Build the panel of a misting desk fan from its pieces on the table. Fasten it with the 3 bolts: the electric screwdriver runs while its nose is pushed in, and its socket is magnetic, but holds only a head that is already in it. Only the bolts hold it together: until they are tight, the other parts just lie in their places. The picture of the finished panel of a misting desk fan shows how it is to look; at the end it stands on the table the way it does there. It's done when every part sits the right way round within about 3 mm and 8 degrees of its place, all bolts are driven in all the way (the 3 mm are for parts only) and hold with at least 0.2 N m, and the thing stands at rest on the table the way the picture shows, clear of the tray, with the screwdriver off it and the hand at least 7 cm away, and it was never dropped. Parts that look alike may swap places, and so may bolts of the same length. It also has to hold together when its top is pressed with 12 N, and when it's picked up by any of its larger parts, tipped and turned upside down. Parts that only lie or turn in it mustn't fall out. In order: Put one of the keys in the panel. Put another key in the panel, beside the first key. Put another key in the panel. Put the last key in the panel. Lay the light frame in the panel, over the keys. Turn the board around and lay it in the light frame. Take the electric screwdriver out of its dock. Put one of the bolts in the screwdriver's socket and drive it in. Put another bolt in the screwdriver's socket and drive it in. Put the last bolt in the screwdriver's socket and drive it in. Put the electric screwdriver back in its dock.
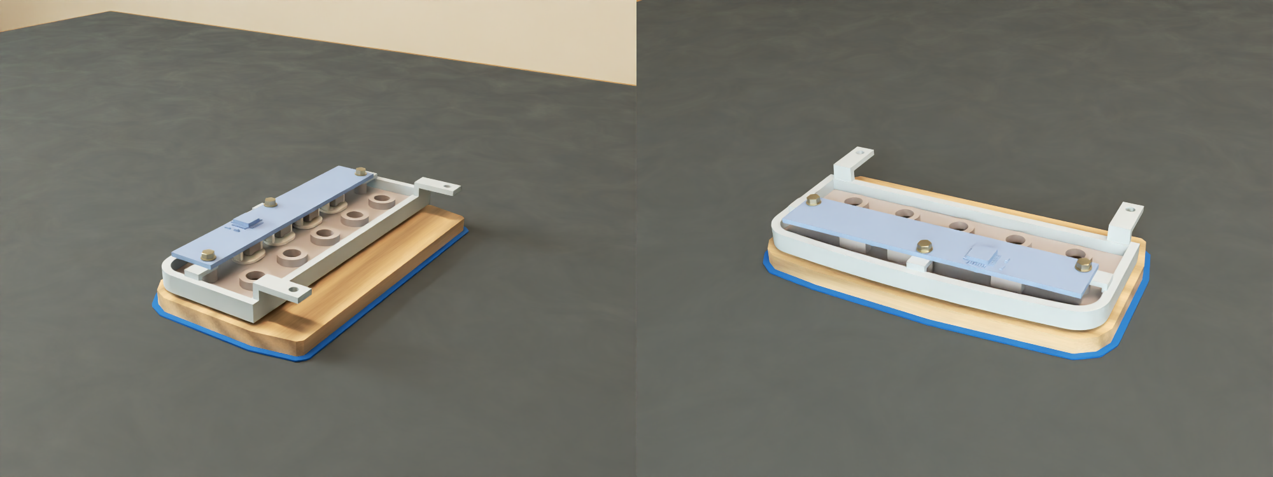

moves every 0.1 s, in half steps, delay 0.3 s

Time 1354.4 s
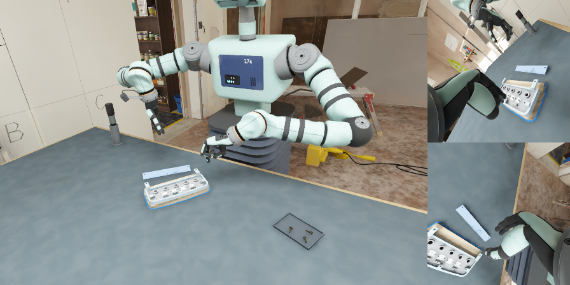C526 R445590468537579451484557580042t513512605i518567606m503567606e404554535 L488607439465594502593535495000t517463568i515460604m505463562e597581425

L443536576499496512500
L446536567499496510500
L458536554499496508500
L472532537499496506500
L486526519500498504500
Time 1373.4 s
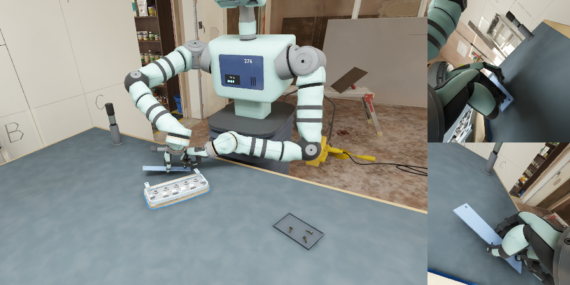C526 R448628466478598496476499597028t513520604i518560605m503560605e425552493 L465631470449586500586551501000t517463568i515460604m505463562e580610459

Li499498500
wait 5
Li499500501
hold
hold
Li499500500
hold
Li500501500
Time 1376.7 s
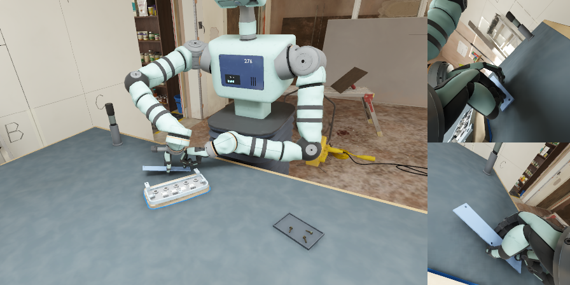C526 R448628466478598496476499597034t513516604i518563605m503563605e425552493 L465631470449586500586551501000t517463568i514459605m505463562e580610459

R502492502
R502486502 Li499499501
R502484500502502500500 Li499500500
R502486500
R502492500 Li500502499
Li500501500
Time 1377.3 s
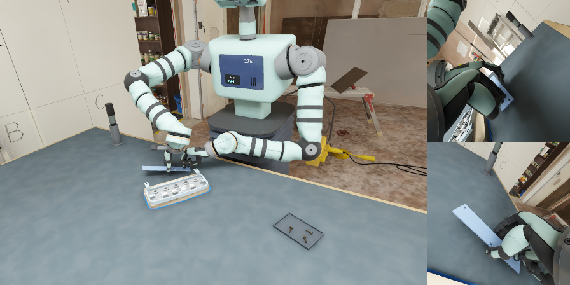C526 R449626466478598496476499597037t512515604i518564605m503564605e425551493 L465631470449586500586551501000t517463568i514459605m505463562e580610459

hold
Li500502499
Li500500499
hold
Li499497501
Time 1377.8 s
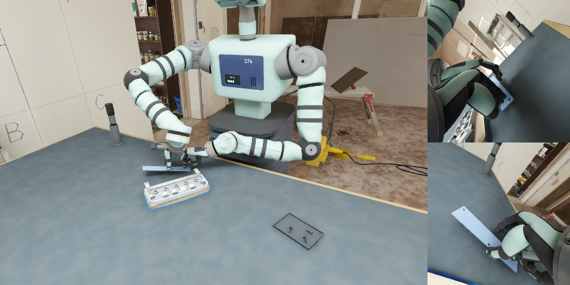C526 R449625466478598497477498597037t512515604i518564605m503564605e425550492 L465631470449586500586551501000t517463568i514459605m505463562e580610459

Li500502500
hold
Li500502499
hold
hold
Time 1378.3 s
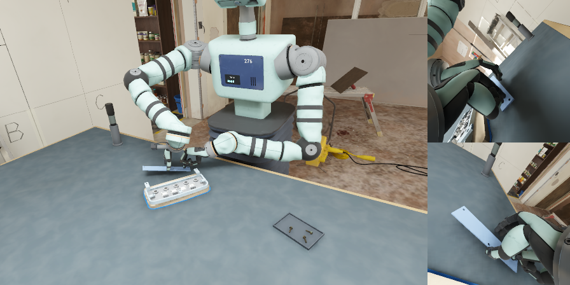C526 R449625466478598497477498597037t512515604i518564605m503564605e425550492 L465631470449586500586551501000t517463568i514459605m505463562e580610459

Li500500499
Li501505498
Li501506498
Li501507497
Li500503499
Li501508497
Li501504498
Li501506497
Li501507497
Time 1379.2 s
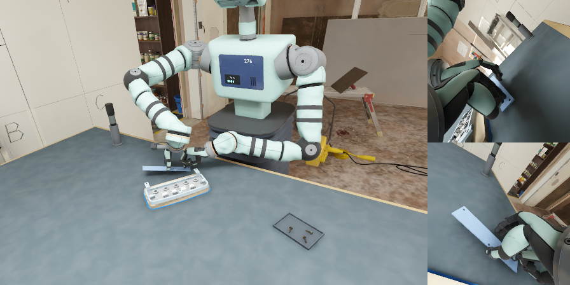C526 R449625466478598497477498597037t512515604i518564605m503564605e425550492 L465631470449586500586551501000t517463568i515461604m505463562e580610459

hold
Li501506497
Li501507497
Li501506497
hold
Li501505497
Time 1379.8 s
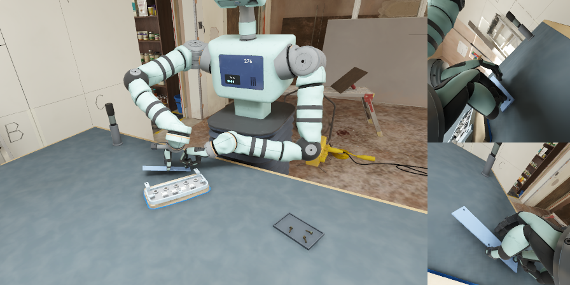C526 R449625466478598497477498597037t512515604i518564605m503564605e425550492 L465631470449586500586551501000t517463568i516467602m505463562e580610459

Li501503498
hold
Li500501499
hold
Li500499500
Li500498501
Li499497502
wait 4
Li499497501
hold
Li499496502
hold
R500500502
R500504502 Li499497501
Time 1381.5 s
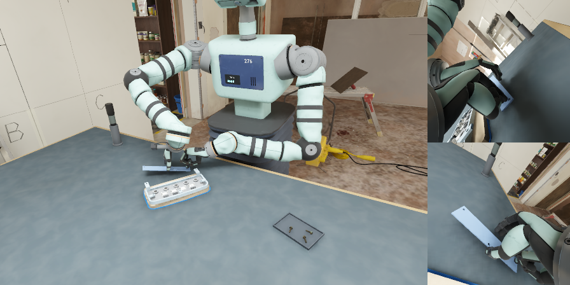C526 R449625466478598497477498597037t512515604i518564605m503564605e425550492 L465631470450586500586550501000t517463568i516469600m505463562e580610459

R498508502
R498510502500498502500
R498508502
R498506500
hold
Li499498501
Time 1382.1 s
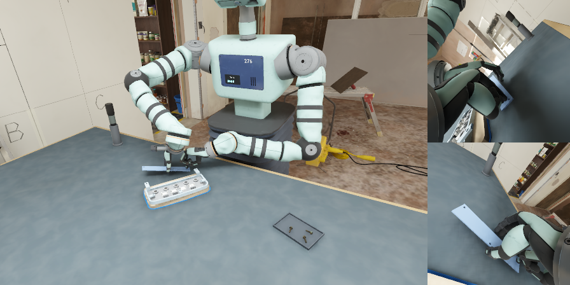C526 R448627466478597497476498597037t512515604i518564605m503564605e425552493 L465631470450586500586550501000t517463568i516468600m505463562e580610459

Li499499501
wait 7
Li499498501
hold
hold
hold
hold
Li499497501
hold
hold
hold
hold
Li499498501
Li499499501
hold
hold
hold
R500498502498500500500
R498496502496500498500
R498496502496500498500
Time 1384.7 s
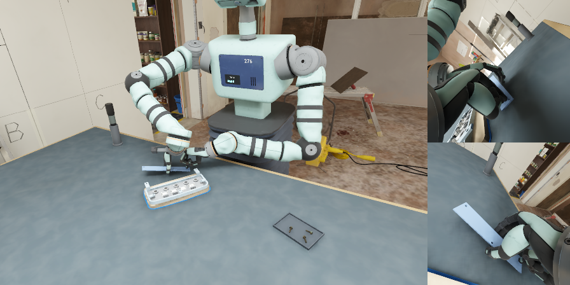C526 R448628466478597496476498597037t512515604i518564605m503564605e426553493 L465631470450586500586550501000t517463568i516468601m505463562e580610459

Li499498501
R500498502498500500500
hold
Li499497501
hold
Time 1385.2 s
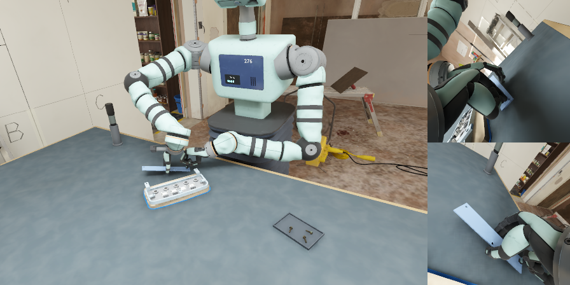C526 R448628466479598494476501597037t512515604i518564605m503564605e424553494 L465631470450586500586550501000t517463568i516468601m505463562e580610459

hold
hold
hold
hold
Li499498501
hold
Li499499501
hold
hold
hold
hold
hold
Li499498501
hold
Li499497501
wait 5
Rt500501500m500499500
Rt500505500i500496500m500495500 Li499498501
hold
Rt500504500i500496500m500495500
Rt501500500i500501500m500499500 Li499499501
Rt500504499i500498500m500499499
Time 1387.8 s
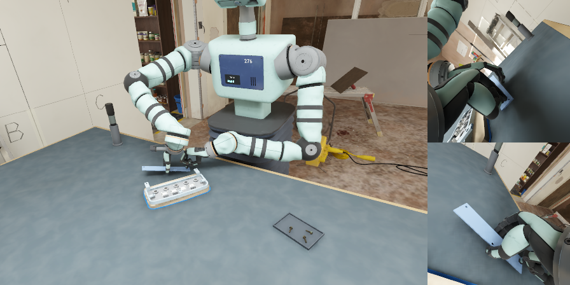C526 R448628466479597494476501597032t513517604i518562605m503562605e424553494 L465631470450586500586550501000t517463568i516467601m505463562e580610459

Rt500506499m500499499
Ri500497499m500498499
hold
Ri500497499m500497499 Li499498501
Ri500497500m500497500 Li499497501
hold
Li499496501
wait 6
Li499499501
hold
Li500500501
Li500501500
Li500502499
hold
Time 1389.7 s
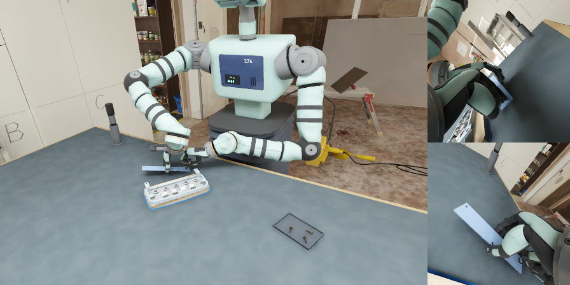C526 R448628466479597494476501597028t513519604i518560605m503560606e424553494 L465631470449586500586551501000t517463568i516466601m505463562e580610459

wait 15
Rt500503500i500499500m500499500
Rt500501500i500499500m500499500
Rt500499500i500501500m500501500
Rt500498500i500502500m500502500
Rt500498500i500503500m500503500
Rt500497500i500503500m500503500
Rm500503500
hold
hold
Rt500499500
R502494502 Li500502499
R502488502
R504484502
R504482502502502500500
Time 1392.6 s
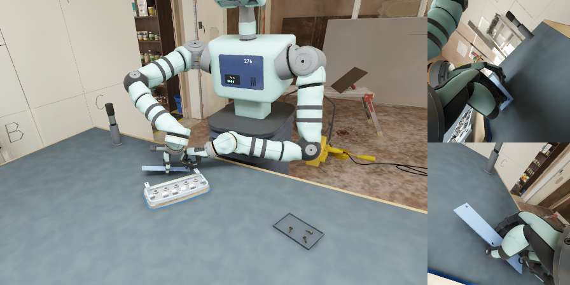C526 R448628466479598494476501597036t512515604i518564605m503565606e424553494 L465631470449586500586551501000t517463568i516467601m505463562e580610459

R504486500
R504492500500500500500
hold
R500498502
hold
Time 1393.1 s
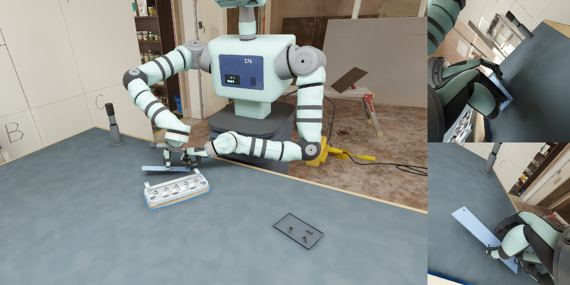C526 R448625466479598495477500597037t512515604i518564605m503565606e424550494 L465631470449586500586551501000t517463568i516467601m505463562e580610459

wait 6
Li500501499
hold
hold
Li500501500
hold
Li500501500
hold
hold
hold
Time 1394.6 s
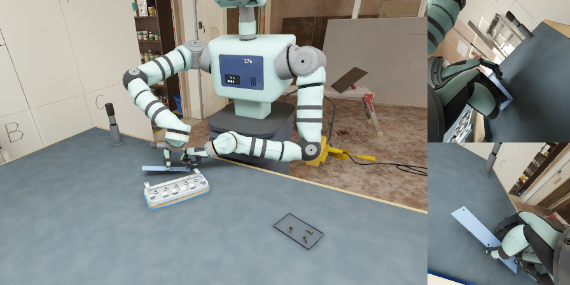C526 R448625466479598494476500597037t512515604i518564605m503565606e424550494 L465631470449586500586551501000t517463568i516468601m505463562e580610459

Li500499500
hold
hold
hold
hold
hold
hold
Li500501500
hold
hold
hold
hold
Li500499500
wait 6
Li500501500
hold
hold
R500500500
R500504500
R498508502
R496510502 Li500499500
R498506500
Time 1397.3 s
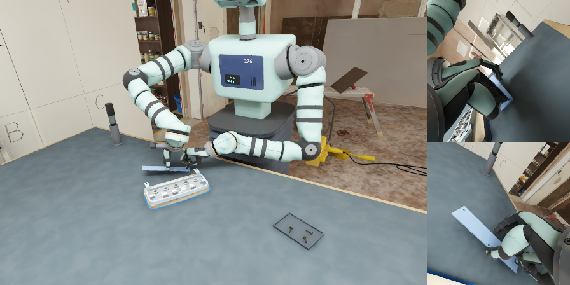C526 R448625466479598494476500597037t512515604i518564605m503565606e424550494 L465631470449586500586551501000t517463568i516468601m505463562e580610459

R500502500
hold
hold
hold
hold
